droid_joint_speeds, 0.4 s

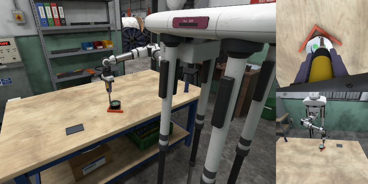R joints 27 99 -99 102 -82 79 -23, 705 201 180, 0 1 -100, 99 11 0, 33. Torso joints 690. Base. Camera -361 636 678, 75 -50 -42, -56 -83 -2

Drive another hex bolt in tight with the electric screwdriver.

[-0.01, -0.02, -0.02, -0.01, -0.02, -0.01, 0.00, 1.00, -0.001, 0.000, 0.000, 0.000]
